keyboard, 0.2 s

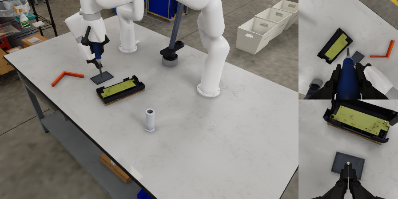R -285 722 1118, 42 88 -22, -56 6 -83, 2. L -246 549 989, 0 100 0, -97 0 25, 34. Camera 818, 0 66 75, 100 0 0

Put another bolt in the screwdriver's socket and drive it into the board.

R> a13 f1 s16 k8 q1 l11 x2 L> a7 w19 e13 x34
